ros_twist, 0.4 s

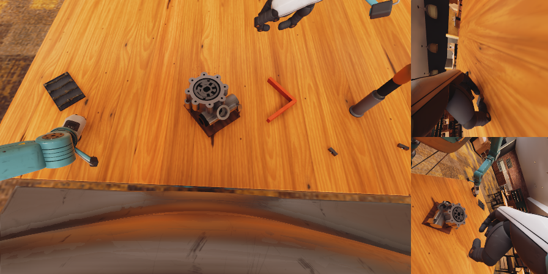R 532 -131 283, 35 12 -93, -23 97 3, 10, tips 17 30 107, 18 64 108, 7 44 74. L 369 449 0, 2 58 -82, -100 3 -1, 12, tips 17 -28 106, 18 -65 107, 6 -44 74. Base. Head 3 66. Camera 122 2 593, 40 2 -92, 4 -100 0

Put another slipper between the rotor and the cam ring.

right_twist: {linear: {x: 0.000, y: 0.000, z: 0.000}, angular: {x: 0.00, y: 0.00, z: 0.00}}
right_gripper: {position: 0.009}
right_thumb: {thumb_x: 0.000, thumb_y: 0.000, thumb_z: 0.000}
right_index: {index_x: 0.000, index_y: 0.000, index_z: 0.000}
right_middle: {middle_x: 0.000, middle_y: 0.000, middle_z: 0.000}
left_twist: {linear: {x: -0.001, y: 0.000, z: 0.000}, angular: {x: 0.00, y: 0.01, z: 0.00}}
left_gripper: {position: 0.005}
left_thumb: {thumb_x: 0.000, thumb_y: -0.013, thumb_z: 0.000}
left_index: {index_x: -0.001, index_y: 0.008, index_z: 0.000}
left_middle: {middle_x: 0.000, middle_y: 0.000, middle_z: 0.000}
cmd_vel: {linear: {x: 0.000, y: 0.000}, angular: {z: 0.000}}
head: {pan: 0.00, tilt: 0.00}
